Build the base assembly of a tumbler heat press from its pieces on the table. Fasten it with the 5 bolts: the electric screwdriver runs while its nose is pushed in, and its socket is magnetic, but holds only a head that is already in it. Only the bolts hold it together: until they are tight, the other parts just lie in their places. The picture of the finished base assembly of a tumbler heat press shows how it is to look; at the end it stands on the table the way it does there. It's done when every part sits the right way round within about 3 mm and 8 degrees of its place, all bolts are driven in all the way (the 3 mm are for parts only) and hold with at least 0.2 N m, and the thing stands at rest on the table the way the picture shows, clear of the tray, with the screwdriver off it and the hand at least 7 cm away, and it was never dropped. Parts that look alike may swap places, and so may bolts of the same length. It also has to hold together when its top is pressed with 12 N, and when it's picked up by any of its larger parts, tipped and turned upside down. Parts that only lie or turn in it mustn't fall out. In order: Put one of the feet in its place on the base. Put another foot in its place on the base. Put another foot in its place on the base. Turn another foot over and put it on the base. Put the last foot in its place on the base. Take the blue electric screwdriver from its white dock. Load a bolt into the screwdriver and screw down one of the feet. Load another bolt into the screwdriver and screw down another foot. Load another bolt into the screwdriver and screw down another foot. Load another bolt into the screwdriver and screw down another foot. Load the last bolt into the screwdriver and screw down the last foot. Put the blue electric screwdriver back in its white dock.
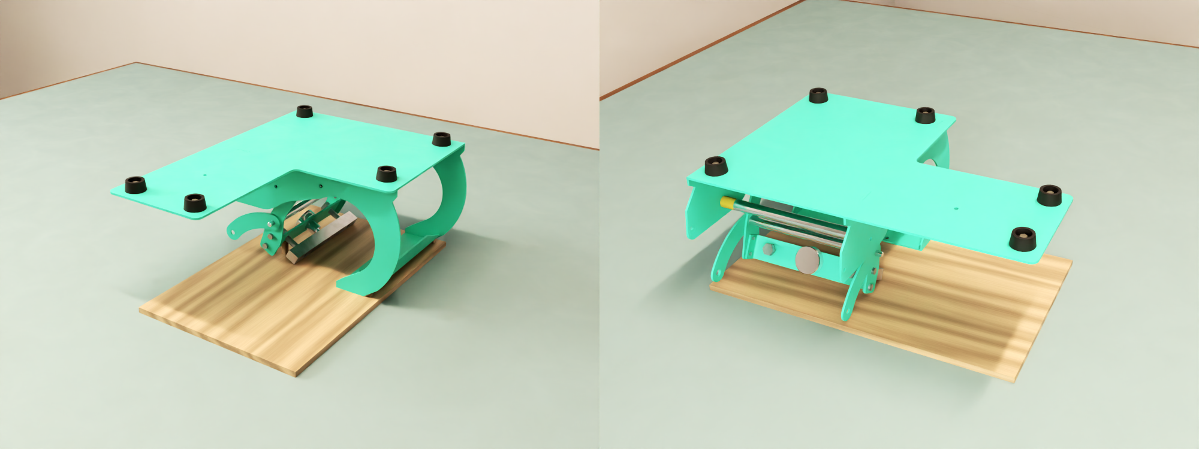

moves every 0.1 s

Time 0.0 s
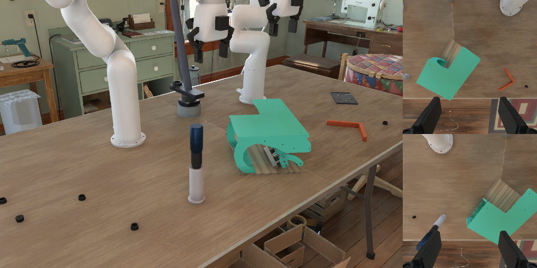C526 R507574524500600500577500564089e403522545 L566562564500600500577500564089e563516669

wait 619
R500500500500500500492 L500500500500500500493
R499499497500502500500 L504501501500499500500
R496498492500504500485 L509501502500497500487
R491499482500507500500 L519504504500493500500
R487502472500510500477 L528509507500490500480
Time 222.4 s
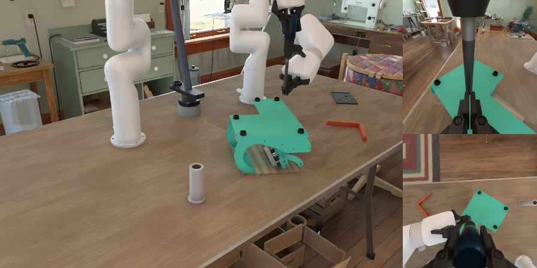C526 R567553537521594472420500440034e450517554 L569602541442543431424500565001e565515660

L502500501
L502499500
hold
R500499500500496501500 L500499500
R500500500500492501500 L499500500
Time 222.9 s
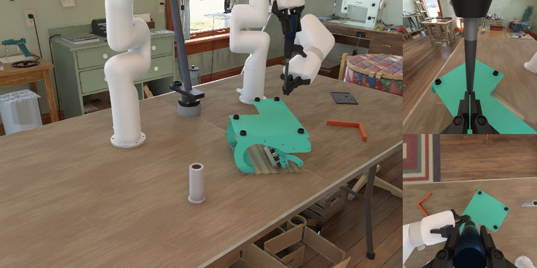C526 R567553537521594473421500439034e450517554 L569602541442543431424500565001e565515659

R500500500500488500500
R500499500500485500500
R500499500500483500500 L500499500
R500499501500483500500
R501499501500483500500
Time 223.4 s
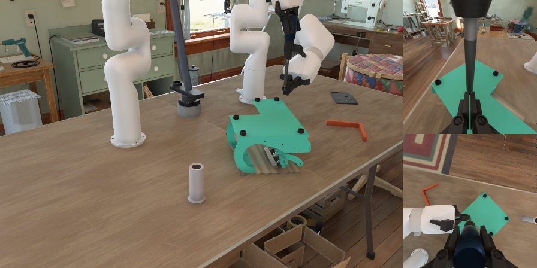C526 R567553538528594479441500420034e445516555 L569602541442543431424500564002e565515659

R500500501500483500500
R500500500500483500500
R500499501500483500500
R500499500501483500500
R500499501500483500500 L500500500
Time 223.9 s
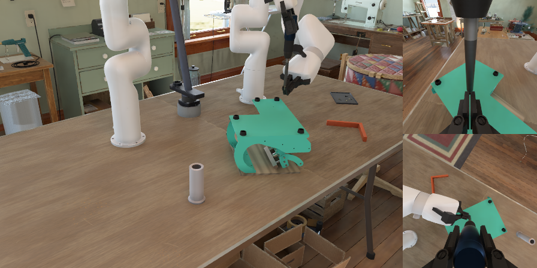C526 R567553538533594489469500405034e443516556 L569602541442543431424500565002e565515659

R499499501500484500500
R499499500501484500500
R499499499501483500500
R500499500500483501500
R500499502500482501500
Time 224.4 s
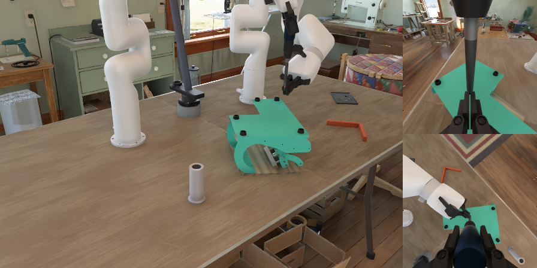C526 R567553538535594499497500400034e442516556 L569602541442543431424500565002e565515659

R500500501500484500500
R500500500500487500500
R500500500500490500500
hold
hold
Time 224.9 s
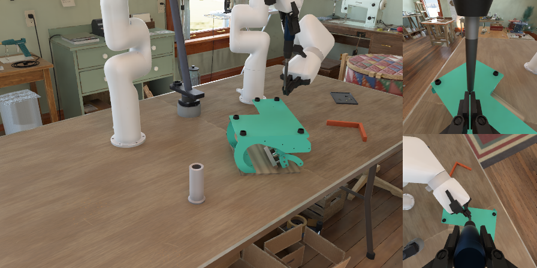C526 R567553538534594507522500402034e444516554 L569603541442543431424500564002e565515659

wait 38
L499500500
L498500500
hold
hold
hold
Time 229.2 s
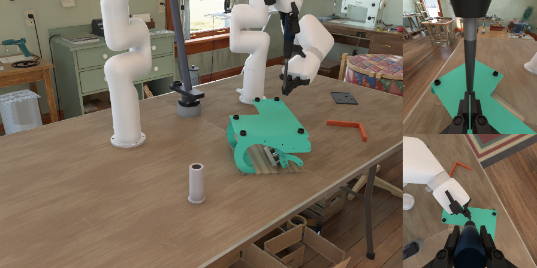C526 R567553538533594507521500402034e444516554 L569603541442543431424500564002e565515659

R500499501500501500500
R500499501500505500500 L500499500
R500499500500510499500
R500499500500514499500
R500499500501516500500
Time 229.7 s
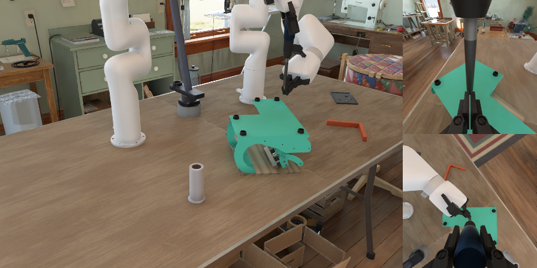C526 R567553538534594502505500400034e443516555 L569602541442542431424500564002e565515660

R501499501500517500500
R501500501500517500500
R500500500500517500500
R500500499501517499500
R500500499501517499500
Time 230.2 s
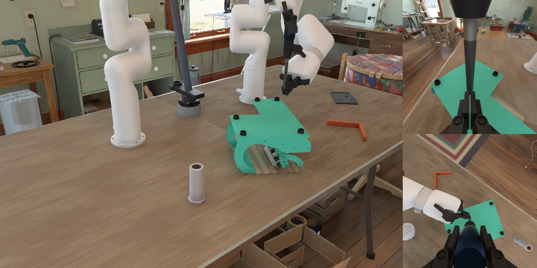C526 R567553538533594491473500404034e443516556 L569602541442543431424500564002e565515660

R500500500500517500500
R500500499500517500500
R499500499500517500500
R499500499500516499500
R500500499500517500500
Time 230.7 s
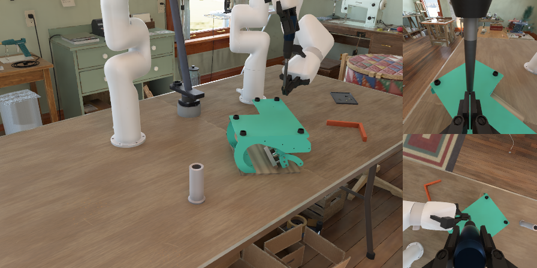C526 R567553538529594481445500417034e444516556 L569602541442543431424500565002e565515659

R501500500500517500500
R500500500500517500500
R500500500500517500500
R501500500500515500500
R500500500500512500500
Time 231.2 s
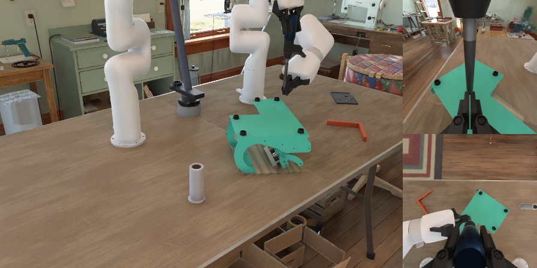C526 R567553537521594473423499437034e449517554 L569602541442543431424500564002e565515660

R500499500500507499500
hold
hold
hold
hold
hold
L500500500
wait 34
L500500501
hold
hold
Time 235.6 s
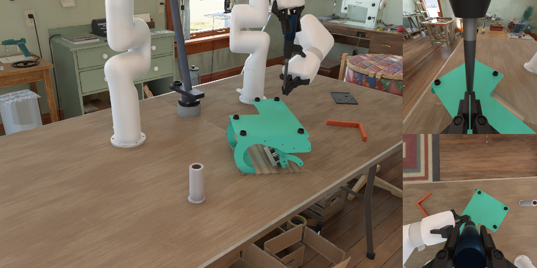C526 R567553537521594473420500440034e450517554 L569602541442543431424500564002e565515660

R500499500500500500500
R500499500500497500500
R501499501500492500500
R500499501500487499500 L501500499
R500499500500484499500
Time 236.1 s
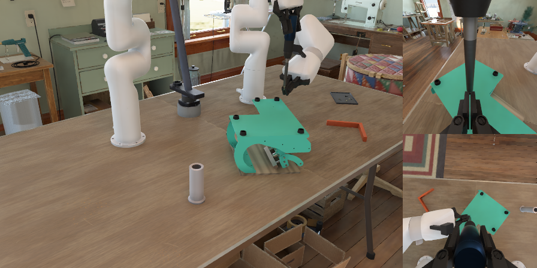C526 R567553537523594475427500432034e448517554 L569603541442542431424500565002e565515659

R500499500500483500500
R500500500500484500500
R500500500500484500500
R500499501500483500500
R500499501500483500500
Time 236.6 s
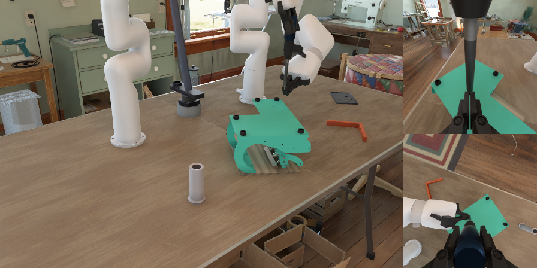C526 R567553538531594484455500411034e444516556 L569603541442543431424500565002e565515659

R500499501501483500500
R500499500501483500500
R499500501500483500500
R499499501500483500500
R500499501501483500500
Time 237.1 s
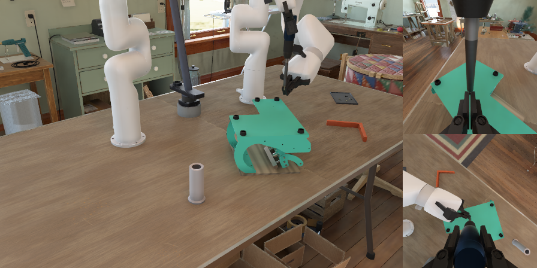C526 R567553538534594493482499402034e442516556 L569603541442543431424500565002e565515659

R500499500501483500500
R500500501500483500500
R500500501500483500500
R500500500501484500500
R500499500501488500500
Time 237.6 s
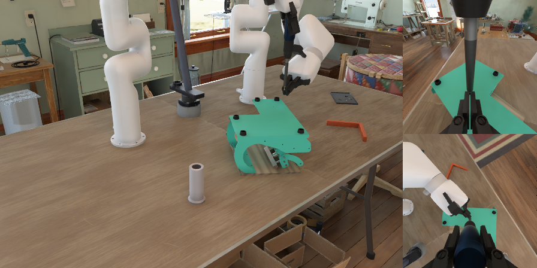C526 R567553538534594506516500401034e443516555 L569603541442543431424500564002e565515659

R500499500501491500500
hold
hold
R500499501500500500500
hold
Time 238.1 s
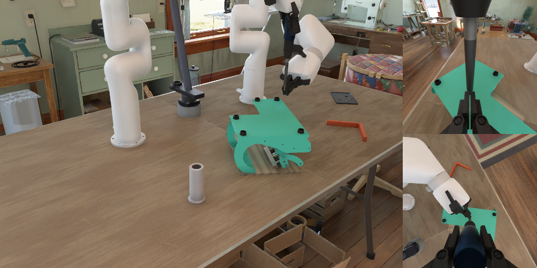C526 R567553538534594508522500402034e444516554 L569603541442543431424500565002e565515659

hold
hold
R500499500
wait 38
L500499500
hold
hold
L500498500
hold
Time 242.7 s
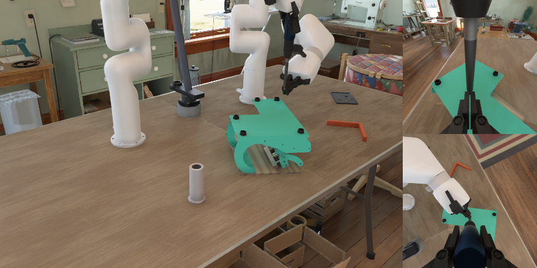C526 R567553538534594508522500402034e444516554 L569602541442543431424500564002e565515660

R500500500500504500500 L500498500
R500501500500508500500
R500501500500512500500
R500501499500515500500
R500501499500517500500
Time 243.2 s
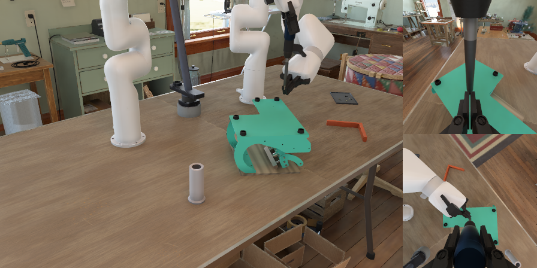C526 R567553538535594501502500400034e443516555 L569602541442543431424500565002e565515660

R500500499500518500500
R500500500500517500500
R500500500500517500500
R500500500500517500500
R500500501500516500500
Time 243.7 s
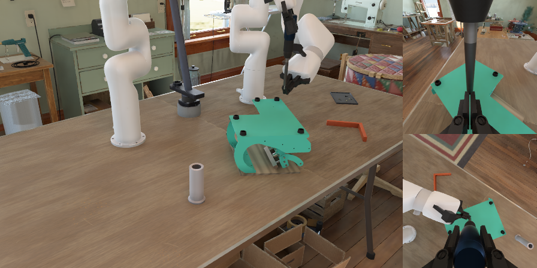C526 R567553538533594491473500404034e442516556 L569602541442543431424500565001e565515660

R500500500500517500500
R499500500500517500500
R499500499501517500500
R499500499501517500500
R500500500500517501500
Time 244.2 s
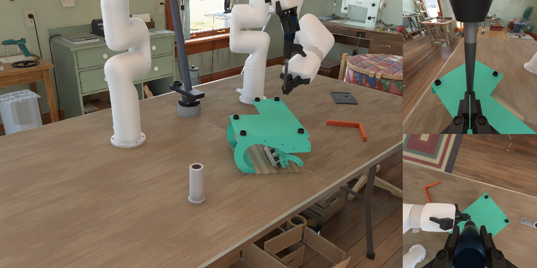C526 R567553537529594480441501419034e444516556 L569602541442543431424500565001e565515660

R500499500500516501500
R500500499500517501500
R500500499500516500500
R500500501500513500500
R500500500500509500500
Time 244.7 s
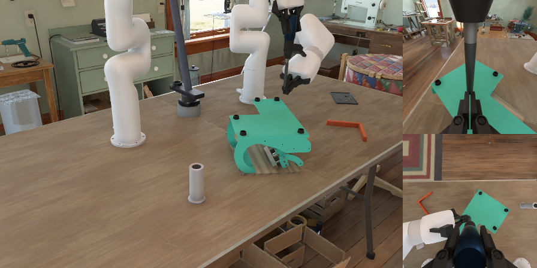C526 R567553537522594473421500438034e449517554 L569602541442543431424500565002e565515660

R500500500500505500500
hold
hold
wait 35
L500499501500500500514
L500500500500500500505
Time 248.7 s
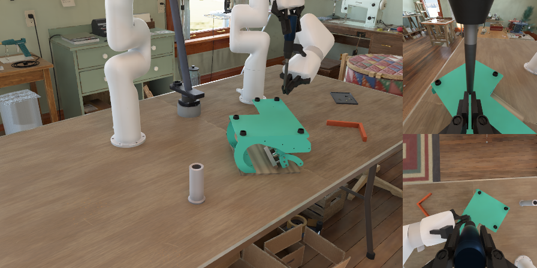C526 R567554537521594472420500440034e450517554 L569601541442543431424500564009e565515660

hold
hold
hold
hold
hold
